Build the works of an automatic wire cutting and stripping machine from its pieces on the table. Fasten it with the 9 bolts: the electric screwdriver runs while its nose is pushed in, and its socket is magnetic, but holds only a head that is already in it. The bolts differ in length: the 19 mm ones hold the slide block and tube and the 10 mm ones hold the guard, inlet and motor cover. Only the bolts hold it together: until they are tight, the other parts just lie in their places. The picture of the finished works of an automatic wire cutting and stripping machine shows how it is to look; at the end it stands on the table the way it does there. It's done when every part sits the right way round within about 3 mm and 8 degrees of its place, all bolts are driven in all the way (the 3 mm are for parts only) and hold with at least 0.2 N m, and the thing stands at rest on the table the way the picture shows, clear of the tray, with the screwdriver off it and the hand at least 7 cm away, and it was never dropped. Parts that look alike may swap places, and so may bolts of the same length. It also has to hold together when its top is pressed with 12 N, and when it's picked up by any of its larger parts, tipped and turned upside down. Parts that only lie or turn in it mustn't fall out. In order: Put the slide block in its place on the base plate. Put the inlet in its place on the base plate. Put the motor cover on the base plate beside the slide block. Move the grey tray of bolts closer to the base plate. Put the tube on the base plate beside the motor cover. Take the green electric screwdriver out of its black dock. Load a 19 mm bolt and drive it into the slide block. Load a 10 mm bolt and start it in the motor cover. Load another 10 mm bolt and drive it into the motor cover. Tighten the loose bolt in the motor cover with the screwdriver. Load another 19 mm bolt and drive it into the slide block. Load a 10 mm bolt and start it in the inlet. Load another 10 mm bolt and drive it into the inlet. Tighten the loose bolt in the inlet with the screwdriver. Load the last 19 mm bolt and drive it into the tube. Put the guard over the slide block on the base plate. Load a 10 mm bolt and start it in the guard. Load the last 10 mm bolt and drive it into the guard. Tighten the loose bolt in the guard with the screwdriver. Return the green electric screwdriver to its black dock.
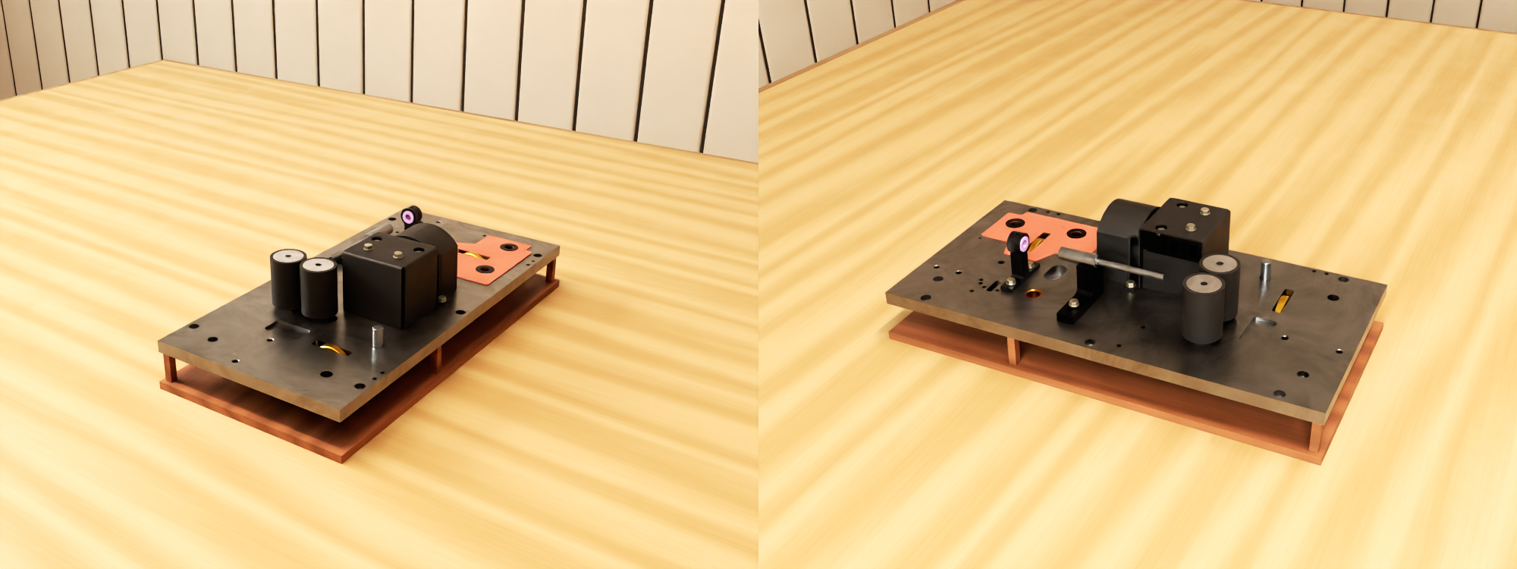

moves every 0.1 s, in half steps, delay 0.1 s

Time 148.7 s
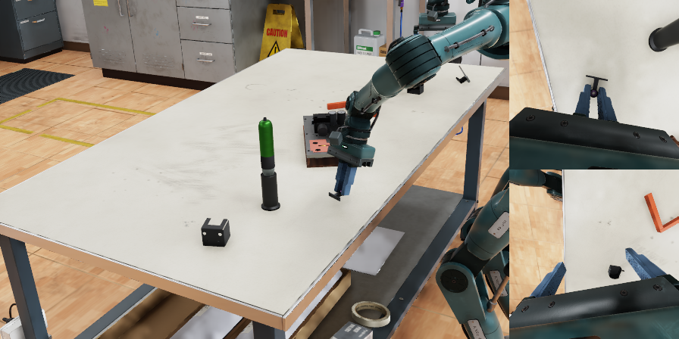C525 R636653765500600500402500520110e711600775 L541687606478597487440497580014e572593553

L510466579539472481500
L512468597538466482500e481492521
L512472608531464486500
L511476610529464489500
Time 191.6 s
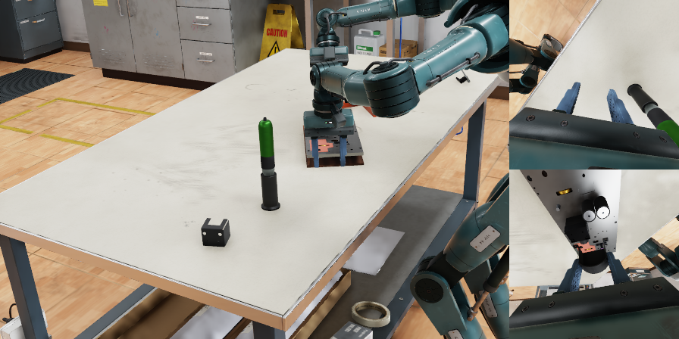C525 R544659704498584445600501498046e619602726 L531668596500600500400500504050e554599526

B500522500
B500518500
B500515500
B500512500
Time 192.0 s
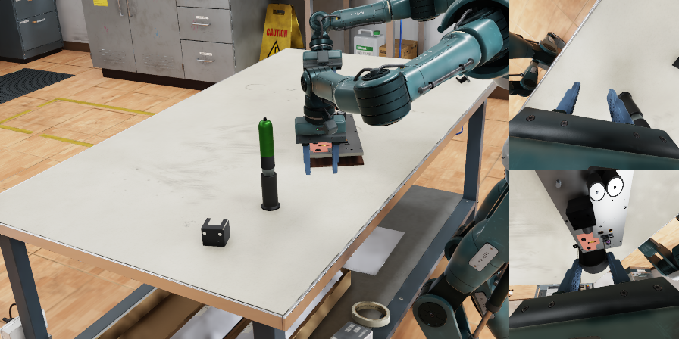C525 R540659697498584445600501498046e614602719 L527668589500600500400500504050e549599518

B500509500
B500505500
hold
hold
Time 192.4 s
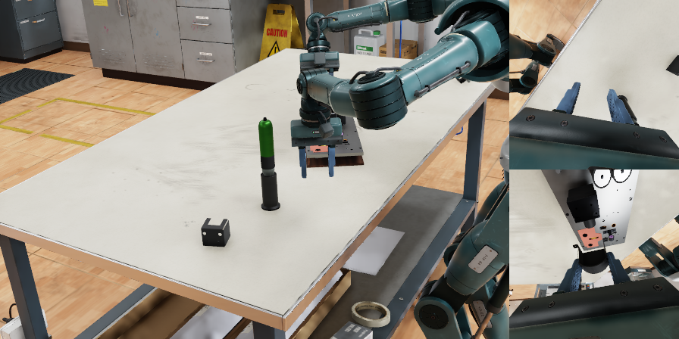C525 R538659695498584445600501498046e613602717 L526668587500600500400500504050e548599516

hold
hold
hold
hold
hold
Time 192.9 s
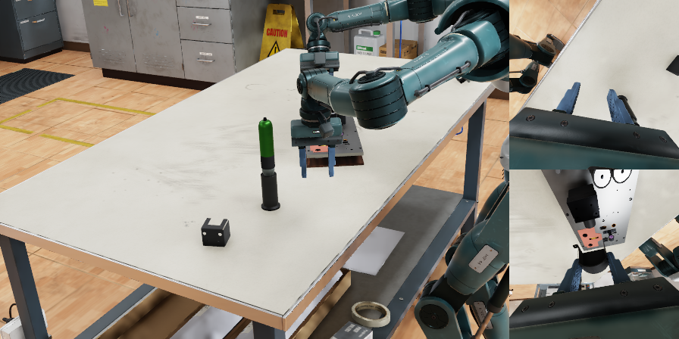C525 R538659695498584445600501498046e613602717 L526668587500600500400500504050e548599516

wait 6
R500502500
R500522500
R501548498
R502558501500502500500
R502556504
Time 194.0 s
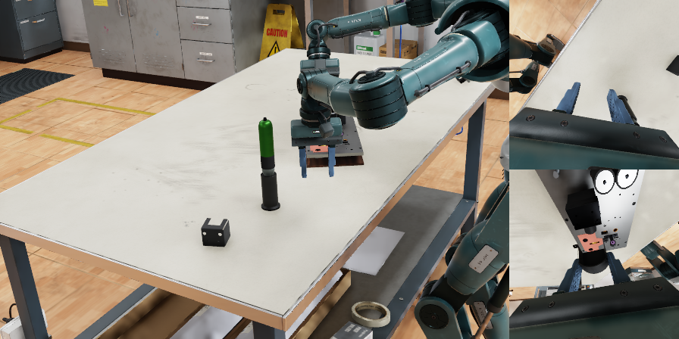C525 R538667695498583445600501497046e612606715 L526668587500600500400500504050e548599516

R501534503
R500512500
hold
hold
R500500500
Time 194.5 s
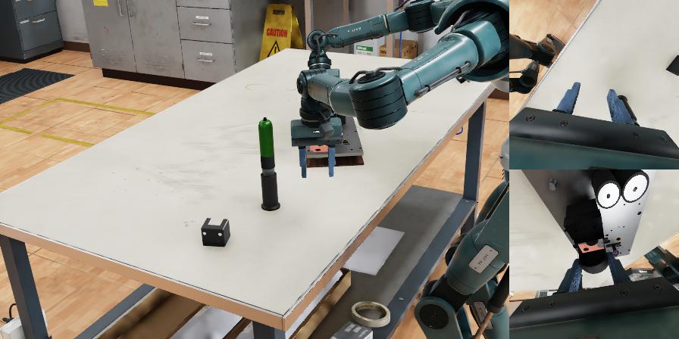C525 R539672695497584445600501497046e612608714 L526668587500600500400500504050e548599516

hold
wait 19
R500510500
R502524501501498498500
R502532501
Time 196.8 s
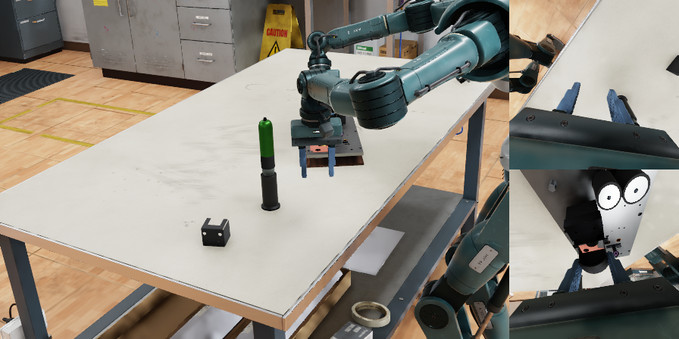C525 R539674695498584445600501497046e611609713 L526668587500600500400500504050e548599516

R501536503
R501530503502500501500
R502520501
R500512500
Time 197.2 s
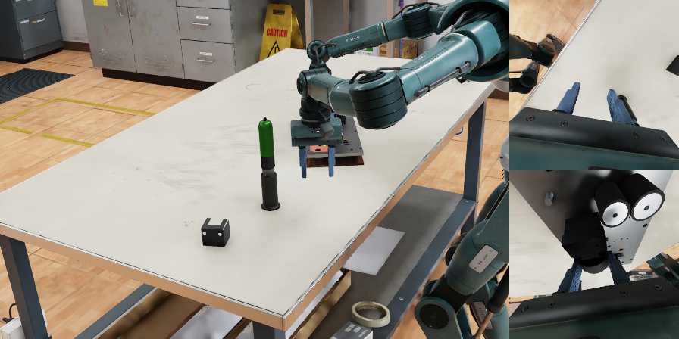C525 R539681695498584446600500498046e610612710 L526668587500600500400500504050e548599516

R500510500
R500506500
hold
hold
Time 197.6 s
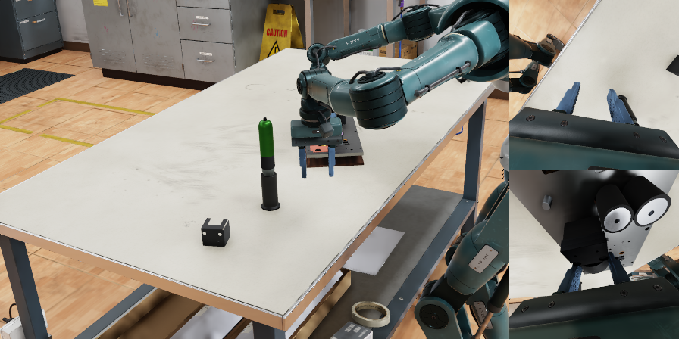C525 R539682695498584446600501498046e609613709 L526668587500600500400500504050e548599516

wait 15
R498500499
hold
hold
hold
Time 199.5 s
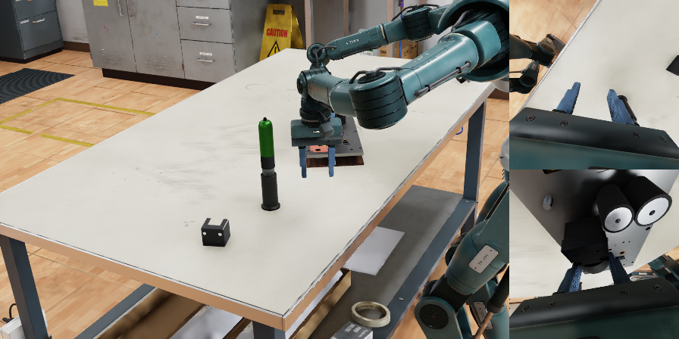C525 R539682695498584446600500498046e609613709 L526668587500600500400500504050e548599516

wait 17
R500500500500500500514
R501500498500500500510
hold
R500500500
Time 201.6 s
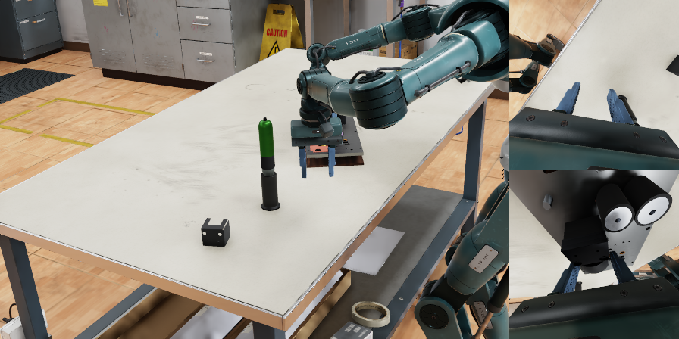C525 R539682695498584446600501498056e609613709 L526668587500600500400500504050e548599516

hold
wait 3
R500492504
R500478512
R500460523
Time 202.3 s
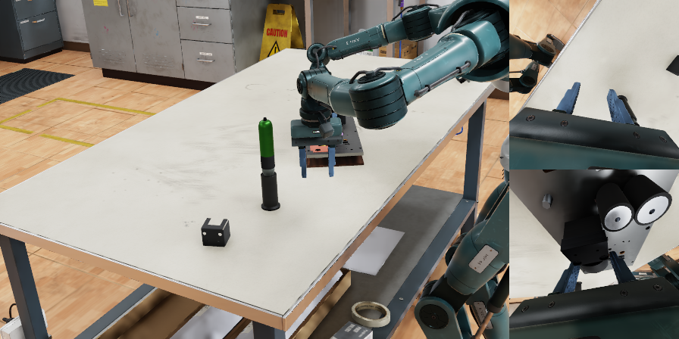C525 R539680696498584446600501498056e610612710 L526668587500600500400500504050e548599516

R498444531
R498440531
R499446525
R500464516
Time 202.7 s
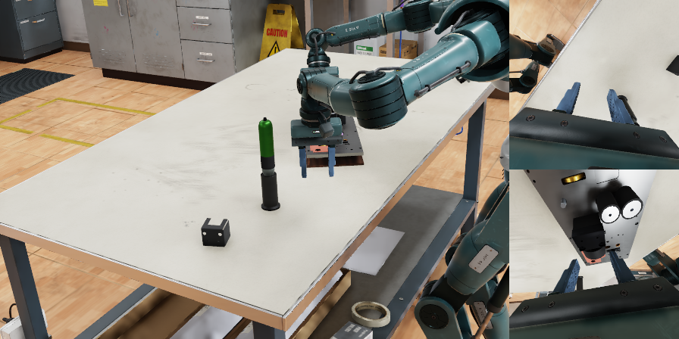C525 R539669702498584446600501498056e610606713 L526668587500600500400500504050e548599516

R500484507
hold
hold
hold
hold
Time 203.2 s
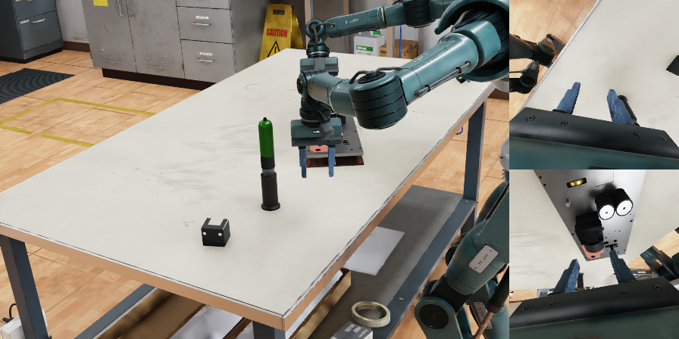C525 R539665704498584446600501498056e610605713 L526668587500600500400500504050e548599516

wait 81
R502500501500500500506
R510498515502494504500
R523498532506484510512
R533502551511470518500
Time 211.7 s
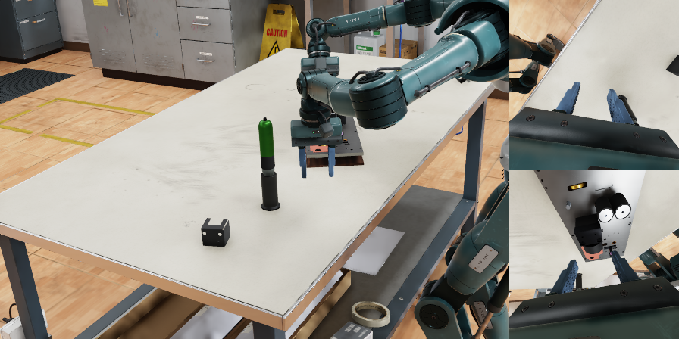C525 R542665708498586448600506506070e613604716 L526668587500600500400500504050e548599516

R540508562516454525507
R547512571518442529500
R554514575520436530507
R554514575521434528500
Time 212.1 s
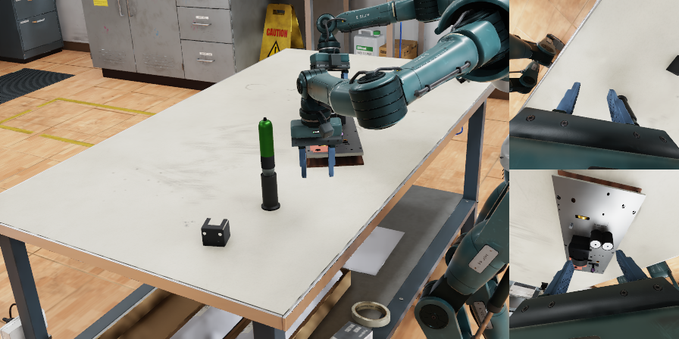C525 R553668724499592461584522550084e622603725 L526668587500600500400500504050e548599516

R555516573522430526506
R551518573521430524500
R547522575520430521507
R545520574520428518500
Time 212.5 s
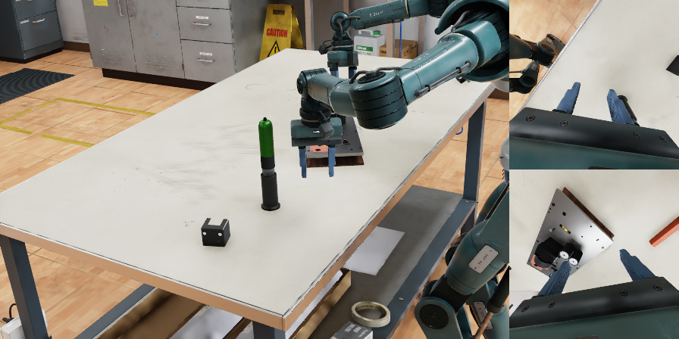C525 R562672739500596474548523584098e632603731 L526668587500600500400500504050e548599516

R546518572521428516507
R545520570521428512500
R544522569522428510505
R539524561519430506500
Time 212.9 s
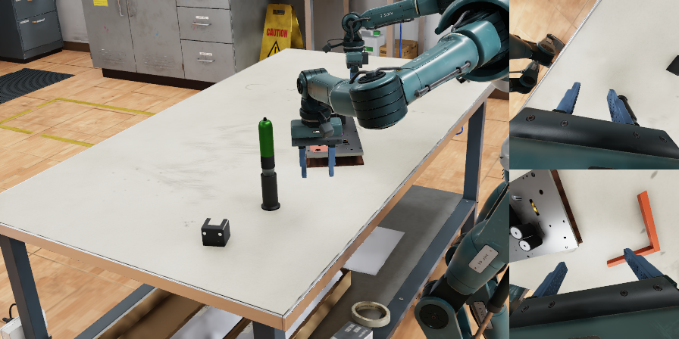C525 R573677756500600491488509599110e640602734 L526668587500600500400500504050e548599516

R534526554518434505500
R525528542514450503500
R515526530509468501500
R507516516505484499500
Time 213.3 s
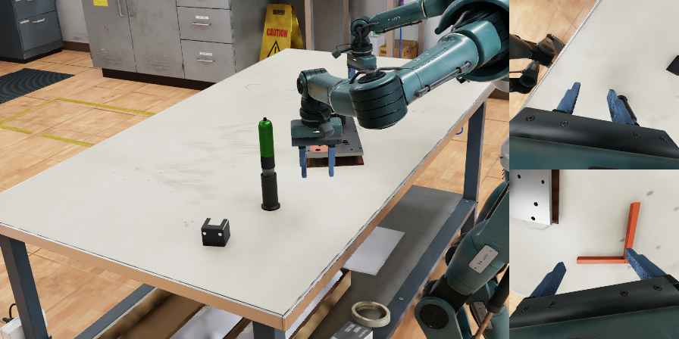C525 R577682764500600500456500590110e643604735 L526668587500600500400500504050e548599516

R501506505
hold
hold
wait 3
B500498500
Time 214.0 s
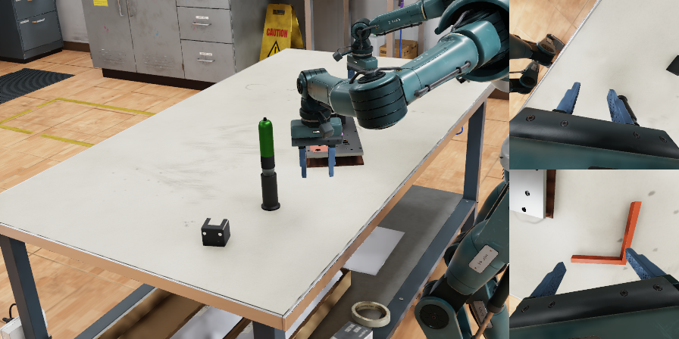C525 R577683765500600500456500590110e643604735 L526668587500600500400500504050e548599516

B500495500
B500491500
B500489500
B500486500
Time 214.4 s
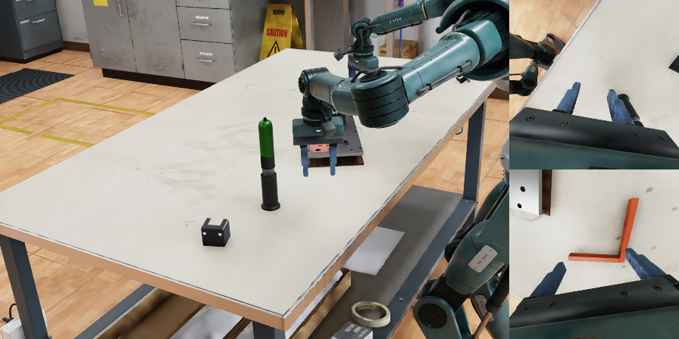C525 R579683767500600500456500590110e645604738 L527668590500600500400500504050e550599519

B500484500
B500481500
B500479500
B500476500
